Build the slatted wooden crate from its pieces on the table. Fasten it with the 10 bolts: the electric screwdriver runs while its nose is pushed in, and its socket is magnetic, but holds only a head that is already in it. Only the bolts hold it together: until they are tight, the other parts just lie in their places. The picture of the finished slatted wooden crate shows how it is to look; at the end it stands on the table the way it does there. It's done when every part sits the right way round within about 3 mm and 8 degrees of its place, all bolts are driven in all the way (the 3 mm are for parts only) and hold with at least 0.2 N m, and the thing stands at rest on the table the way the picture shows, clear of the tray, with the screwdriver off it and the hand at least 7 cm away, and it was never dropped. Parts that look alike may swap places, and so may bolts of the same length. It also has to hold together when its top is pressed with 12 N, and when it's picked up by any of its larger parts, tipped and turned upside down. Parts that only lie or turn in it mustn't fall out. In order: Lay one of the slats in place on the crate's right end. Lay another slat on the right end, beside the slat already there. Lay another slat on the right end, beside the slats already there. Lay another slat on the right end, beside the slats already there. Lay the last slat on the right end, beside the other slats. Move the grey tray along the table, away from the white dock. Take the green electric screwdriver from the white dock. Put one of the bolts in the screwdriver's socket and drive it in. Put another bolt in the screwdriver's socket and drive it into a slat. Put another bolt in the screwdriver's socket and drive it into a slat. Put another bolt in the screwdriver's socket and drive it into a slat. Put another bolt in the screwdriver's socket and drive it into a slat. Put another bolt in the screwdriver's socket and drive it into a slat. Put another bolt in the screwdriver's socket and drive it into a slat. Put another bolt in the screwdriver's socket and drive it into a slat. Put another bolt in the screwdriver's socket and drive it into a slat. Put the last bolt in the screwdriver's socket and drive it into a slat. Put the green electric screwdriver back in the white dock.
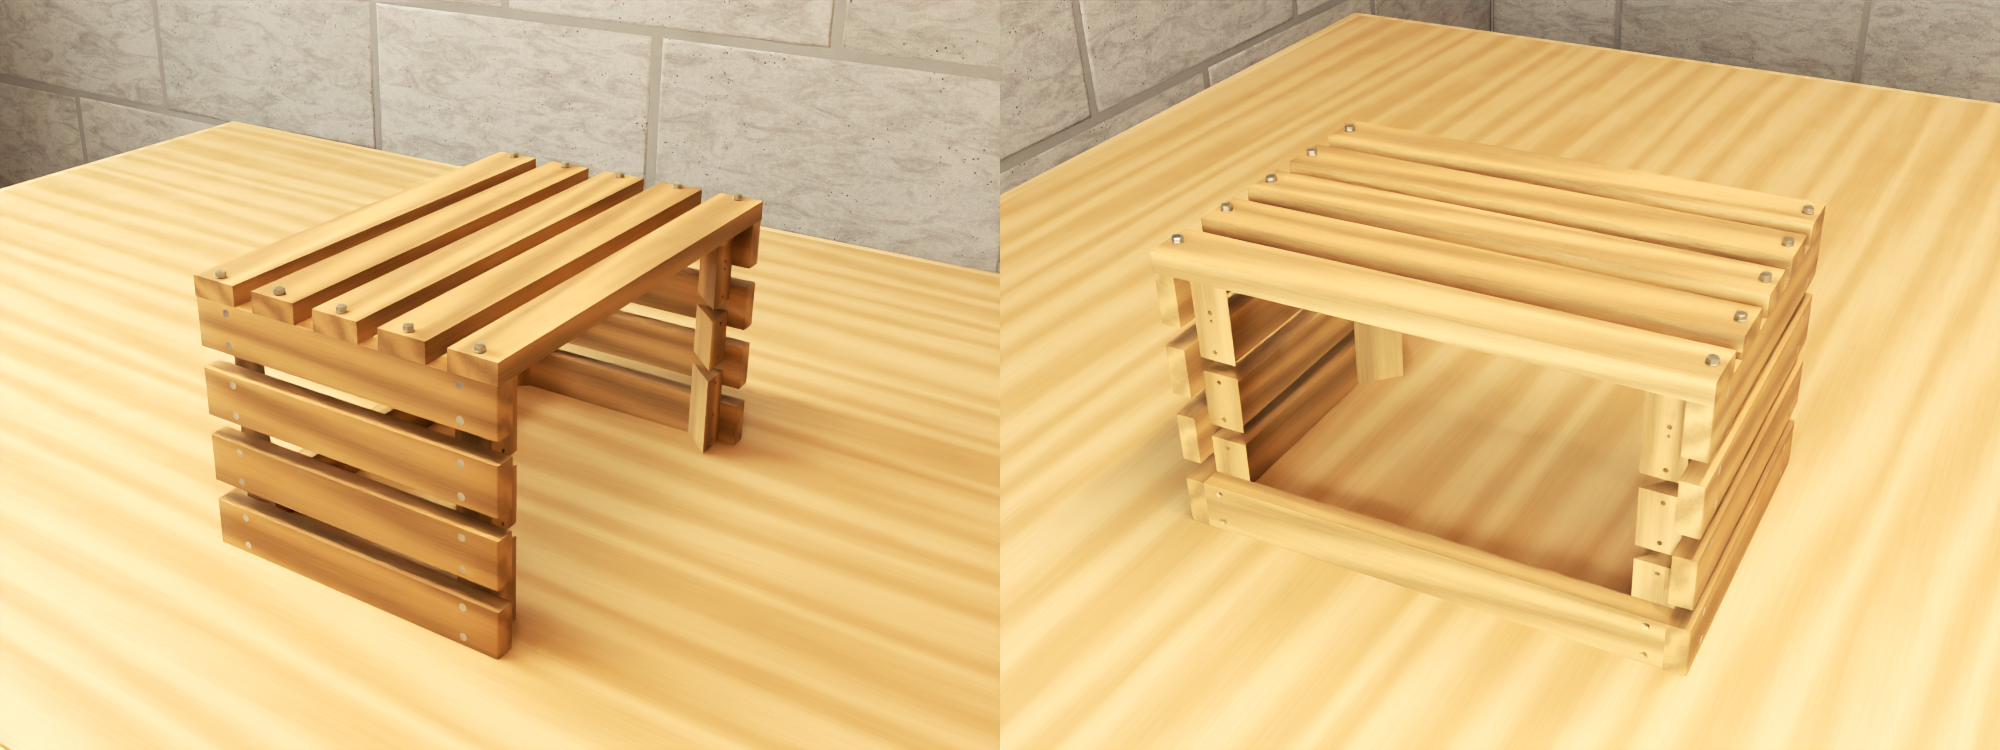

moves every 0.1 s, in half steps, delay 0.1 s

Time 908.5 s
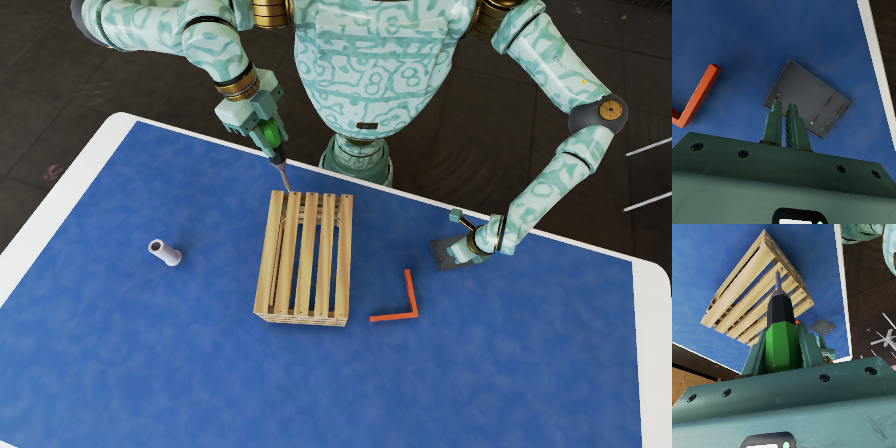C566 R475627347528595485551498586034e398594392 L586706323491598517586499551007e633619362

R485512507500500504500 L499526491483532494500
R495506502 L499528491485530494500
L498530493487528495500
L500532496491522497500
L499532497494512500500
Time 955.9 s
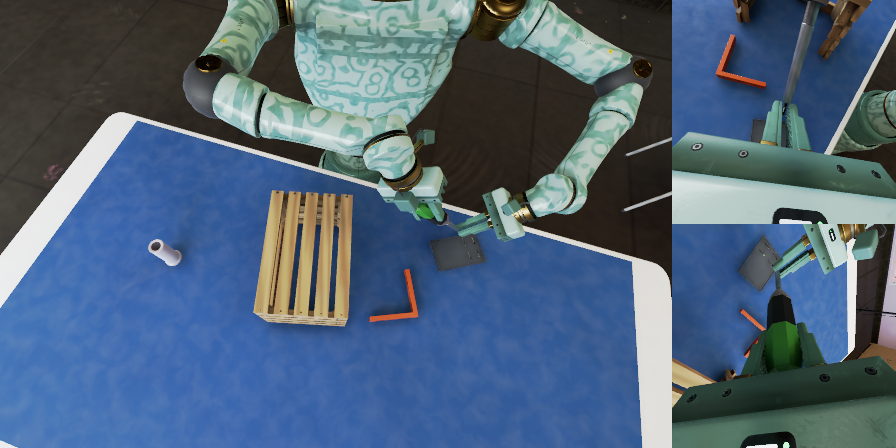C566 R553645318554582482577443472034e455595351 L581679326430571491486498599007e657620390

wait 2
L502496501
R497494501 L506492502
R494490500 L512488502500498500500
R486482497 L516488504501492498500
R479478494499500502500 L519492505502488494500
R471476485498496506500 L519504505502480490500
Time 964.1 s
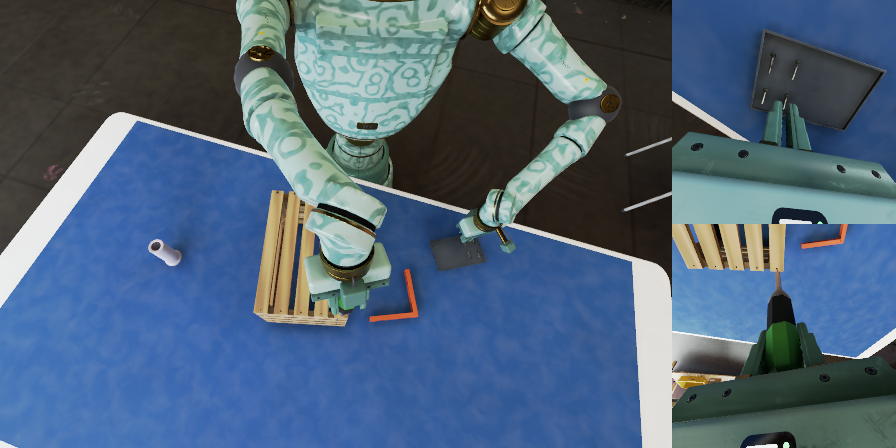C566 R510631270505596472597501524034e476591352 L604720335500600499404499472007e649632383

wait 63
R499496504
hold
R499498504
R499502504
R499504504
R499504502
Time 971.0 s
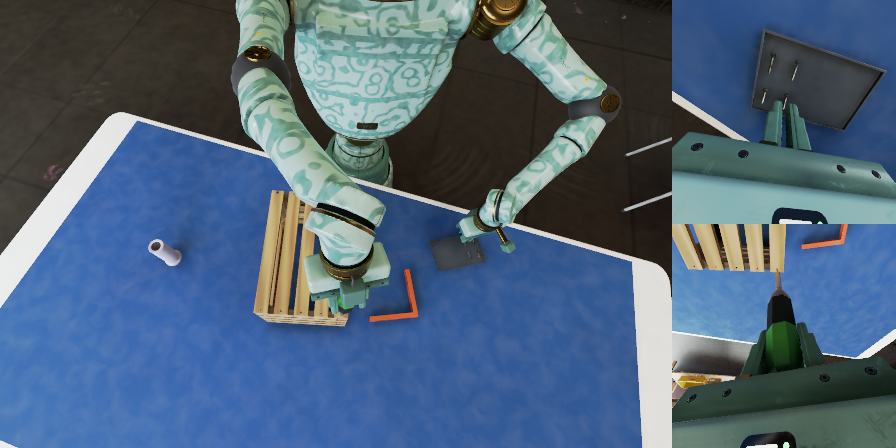C566 R510632271505596472597501524034e474591351 L604720335500600499404499472007e649632383

R499504502
hold
hold
hold
hold
hold
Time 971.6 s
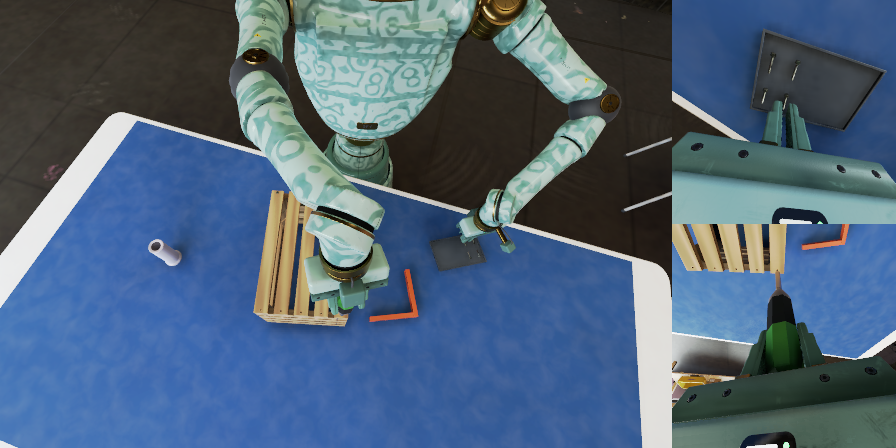C566 R510633271505596472597501524034e474591351 L604720335500600499404499472007e649632383

hold
hold
hold
hold
hold
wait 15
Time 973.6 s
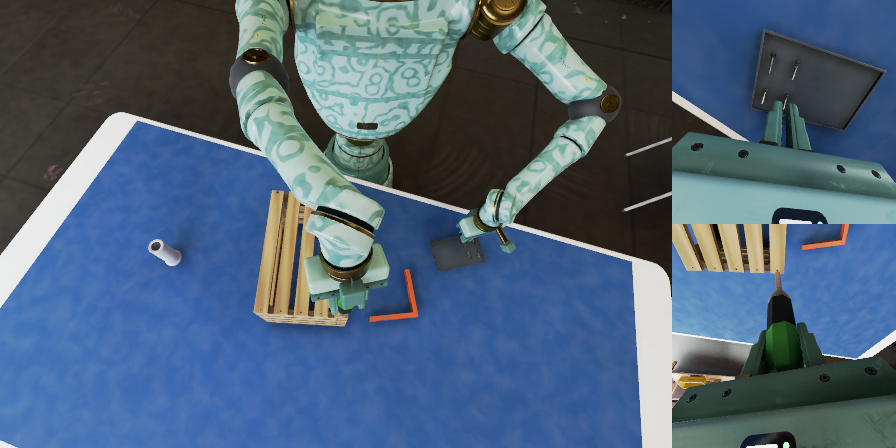C566 R510633271505596472597501524034e474591351 L604720335500600499404499472007e649632383

hold
hold
hold
hold
hold
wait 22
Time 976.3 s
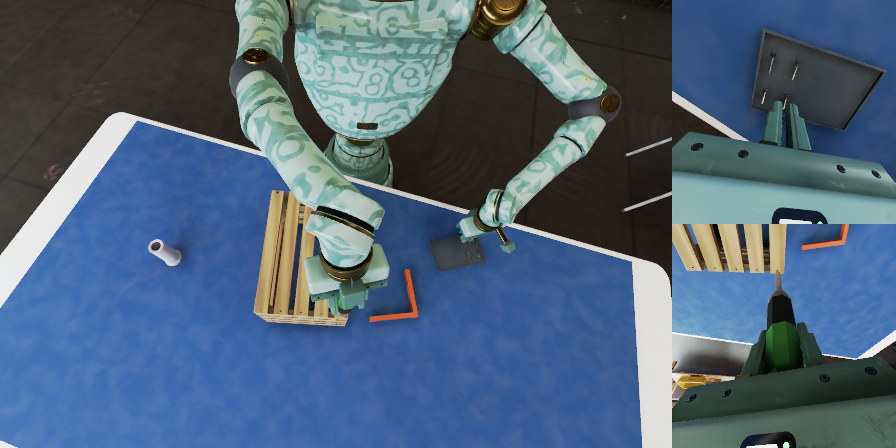C566 R510633271505596472597501524034e474591351 L604720335500600499404499472007e649632383

hold
hold
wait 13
R499498502 L500504500
R499502502 L500510500500498500500
R499506502 L499512502
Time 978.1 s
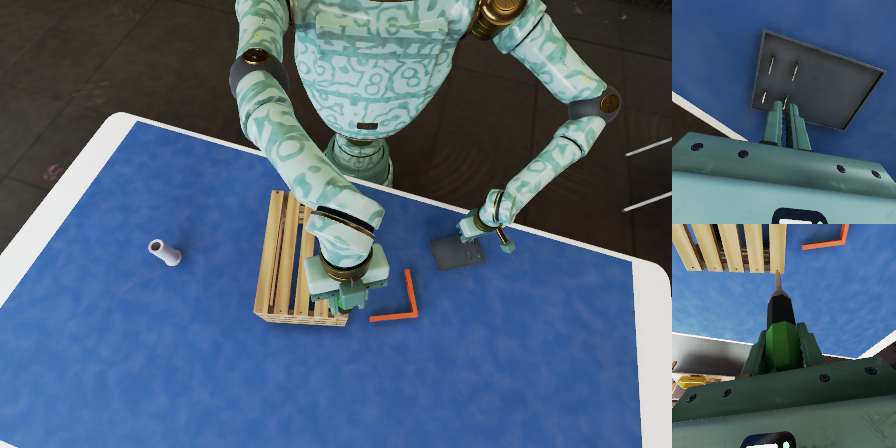C566 R510633271505596472597501524034e474592351 L604721334500600499404499472007e648633383

R499508502 L499512502
R499506504 L500512500
R499506504 L500510500
R499504502 L497506501
R499506502 L499502502500500500493
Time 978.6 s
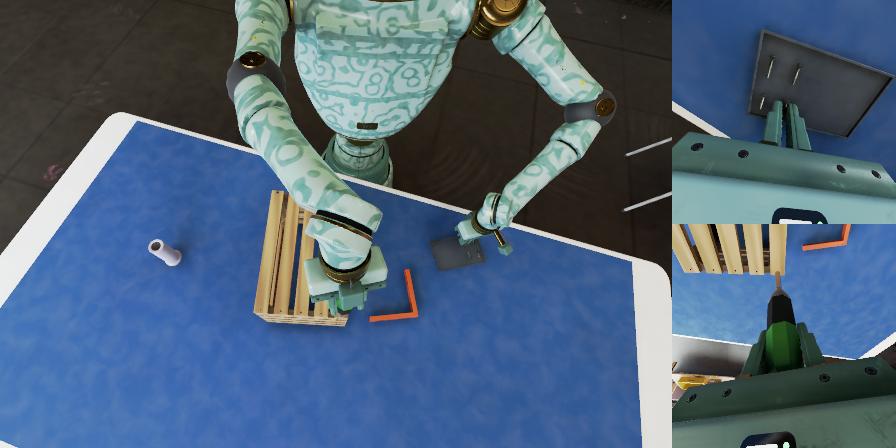C566 R509636271506596472597501524034e472593351 L604724334500600499404499471007e647634382

R499508502 L499502502
R500508500
R500508500
hold
hold
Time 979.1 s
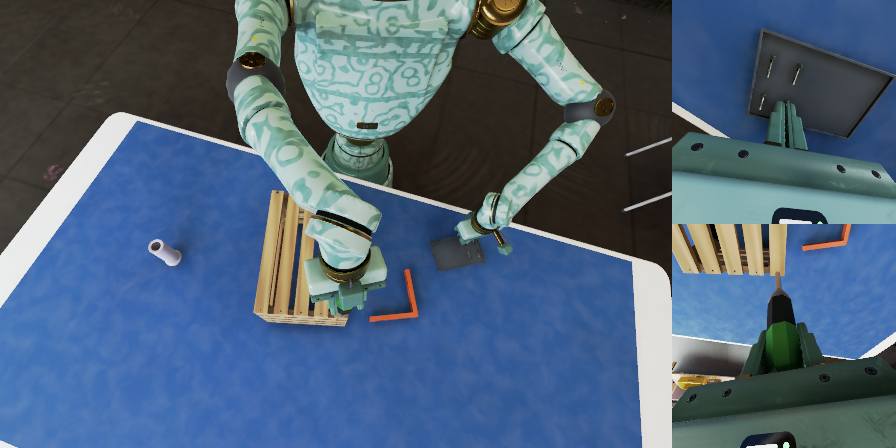C566 R510636271505596472597501524034e472593351 L604724334500600499404499471001e647634382

L499500502
L499496502
L500488500e501488496
R499506502 L500472500
L498464499498506499500
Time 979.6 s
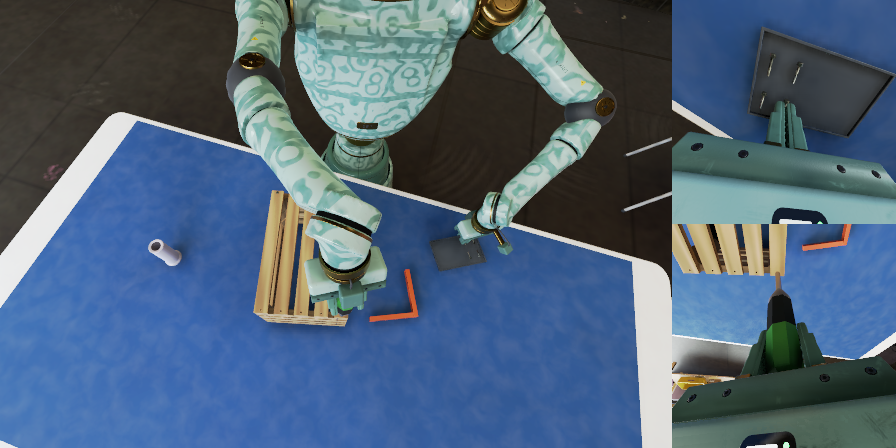C566 R510636271505596472597501524034e472593351 L604723335500600499404499471001e648632382

L495466496494516498500
L493470491490524498500
R500506500 L489472489486530497500
L487474489484532498500
L487474489485534501500
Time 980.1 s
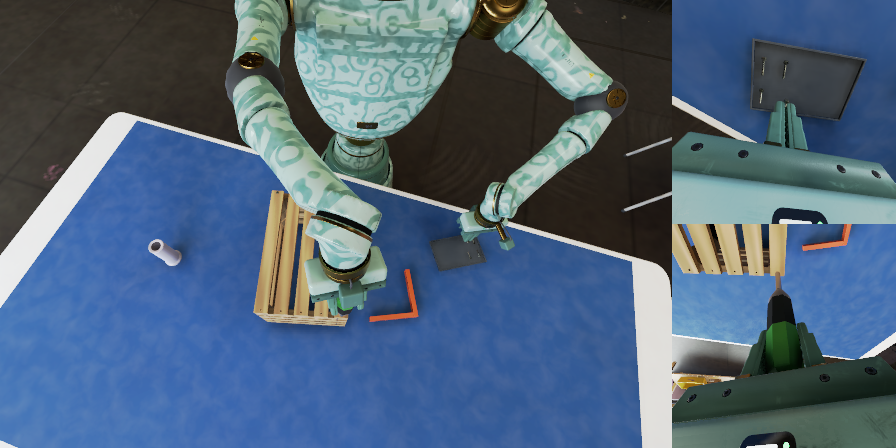C566 R510637271505596472597501524034e472593351 L602714333500600490400499490001e650628383

L487474489485534501500
L487474489485534501500
R499506502 L486474491484534503500
L485474490483534504500
L485472490485534505500
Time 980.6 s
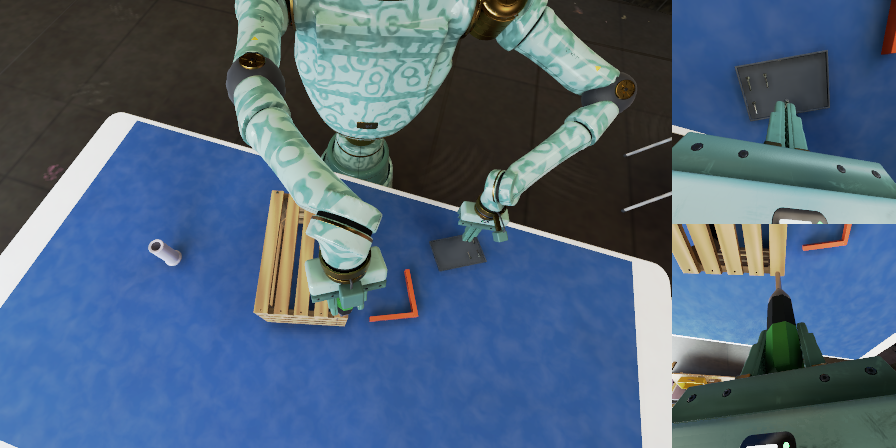C566 R510637271505596472597502524034e472593351 L598707330494597477403499522001e653625387

R500506500 L485472490485534505500
R500508500 L484474492486536508500
L486474493486534508500
L484472492486534508500
L484472492488534510500
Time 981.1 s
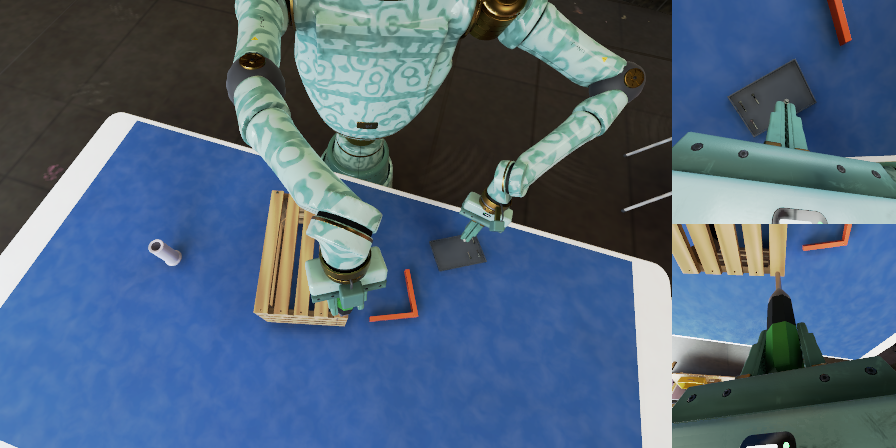C566 R510637271505596472597502524034e472593351 L594700328481593469413499550001e656623390

L484472492488534510500
L483472494488534510500
L482472496489534511500
R499508502 L483472494491534514500
L483472494491534514500
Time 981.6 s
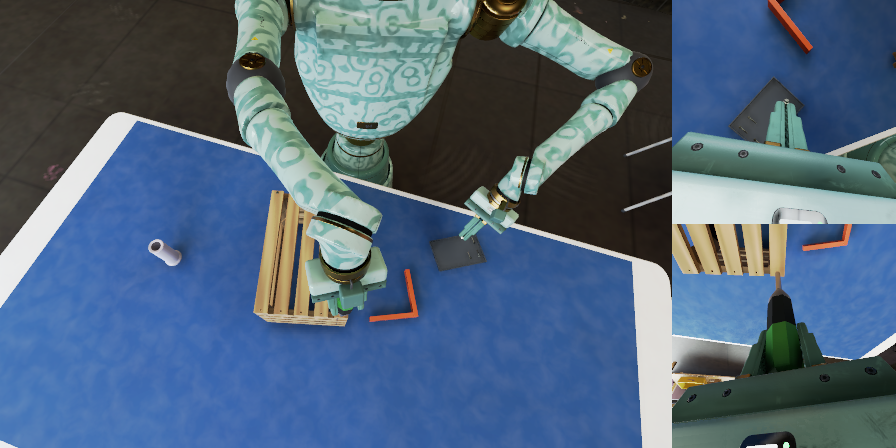C566 R510637271505596472597502524034e472593351 L588692326460586468436498577001e658619394

L483472494491536514500
L482470496493536514500
L482470497494534515500
L482472497494534515500
L484472498494536515500
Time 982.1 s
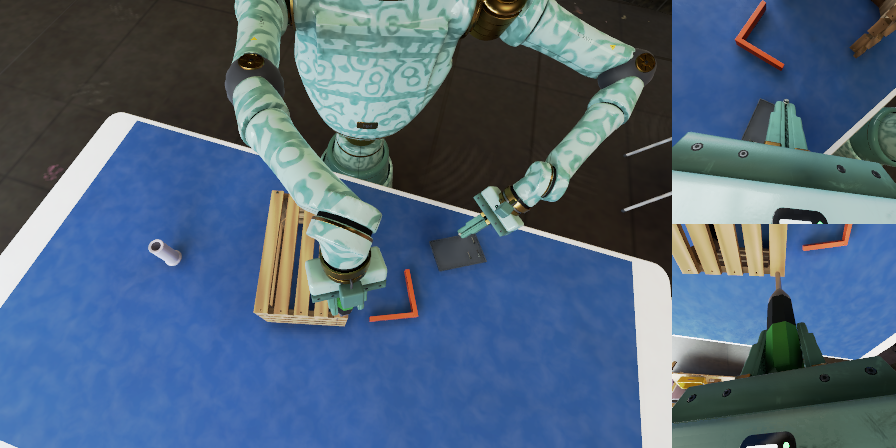C566 R510637271505596471597502524034e472594351 L584684326441578479464498593001e658619393

L485476499495532513500e493500485
L489482500498524512500
R498506499 L494488500499514508500
L496494500
R499508502
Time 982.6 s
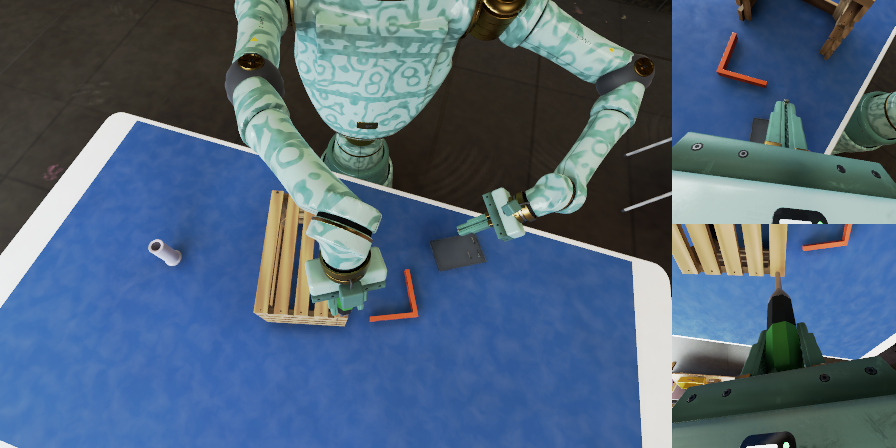C566 R510638271506596472597501524034e472594351 L581679326430571491485498599001e657619390

hold
L500500500
hold
hold
hold
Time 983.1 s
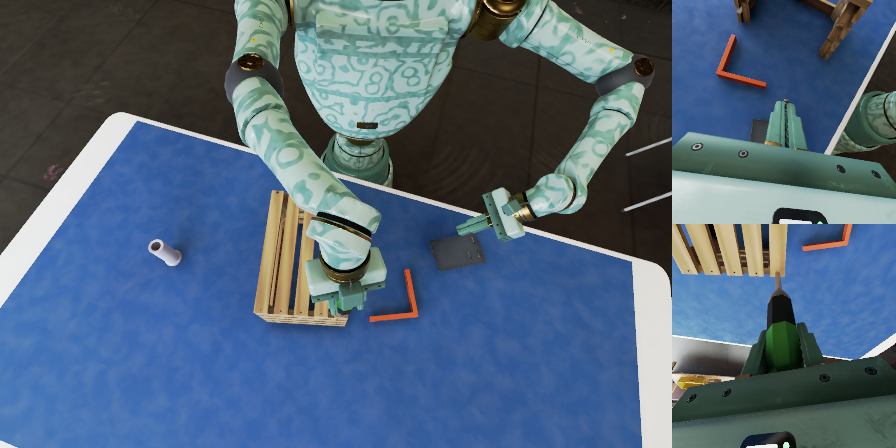C566 R510638271505596472597501524034e471594351 L581679326430571491485498599001e657619390

R500506500
hold
hold
hold
hold
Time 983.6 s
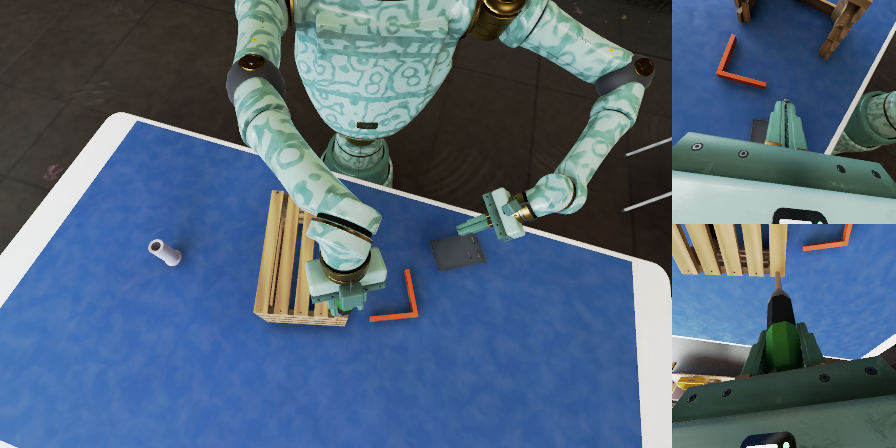C566 R510638271505596472597502524034e472594351 L581679326430571491485498599001e657619390

hold
hold
hold
hold
R499504502
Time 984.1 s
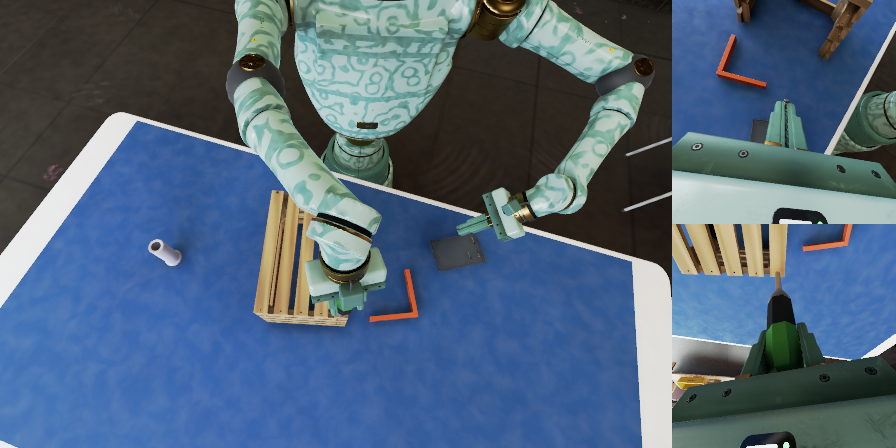C566 R510638271505596472597501524034e472594351 L581679326430571491485498599001e657619390

R499498502
R499492502
R499482502
R499466502
R499454502
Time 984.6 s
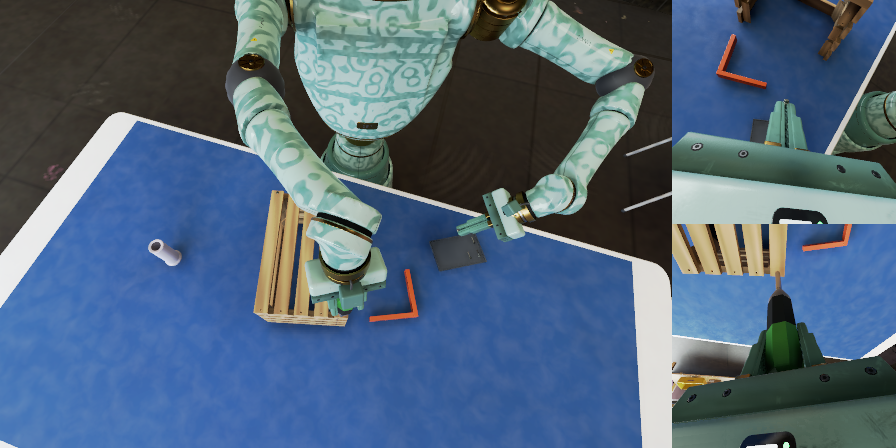C566 R509636271505596473597501524034e474593351 L581679325430571491485498599001e657619390

R504456501
R501474503
R500488500
hold
hold
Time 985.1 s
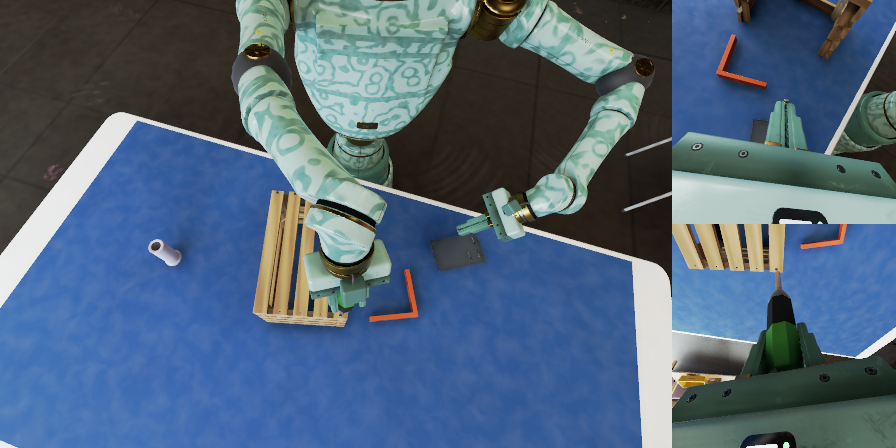C566 R510630270505596472597501524034e476590352 L581679326430571491485498599001e657619390

hold
R499496504
hold
hold
hold
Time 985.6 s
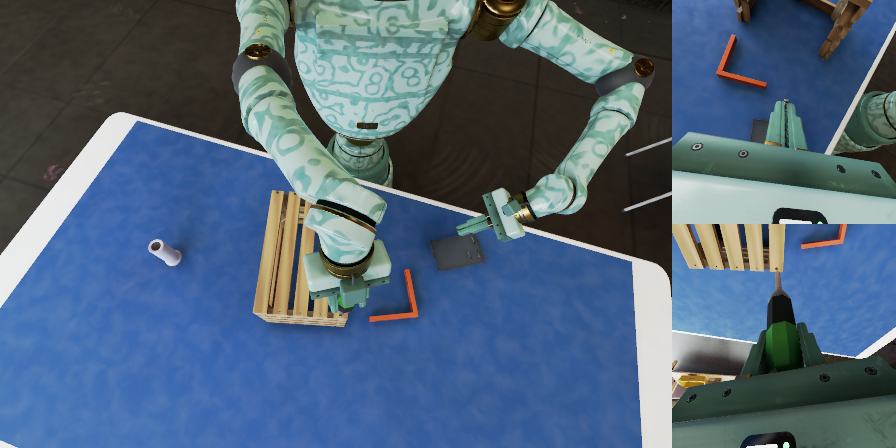C566 R510629271505596472597501524034e475590352 L581679326430571491485498599001e657619390

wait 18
R502496505501500498500
R508498512501502496500
R515500523503504493500e470492500
R523500534505504487500
R529500543506504483500
